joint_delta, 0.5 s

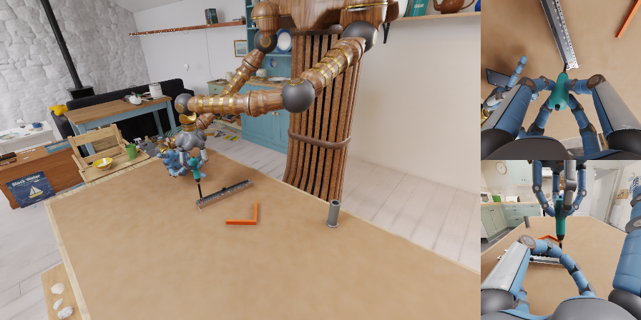R joints 50 38 -55 42 119 -98 24, 684 -277 153, 9 100 0, 71 -6 -71, 3, tips 0 -11 163, 146 0 157, 0 12 163, -143 0 160. L joints 6 73 -89 74 77 -81 -11, 693 -159 220, -4 -11 -99, -19 98 -10, 29, tips 0 22 177, 24 -4 179, -3 -26 180, -24 1 175. Torso joints 454. Base. Camera 1161 658 737, -59 -65 -49, -71 70 -7

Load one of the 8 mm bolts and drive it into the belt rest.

Rt500500500i500500500m500499500r497500497 L500498500498499501499485t500473483i458501469m500543471r544499464 B500500500
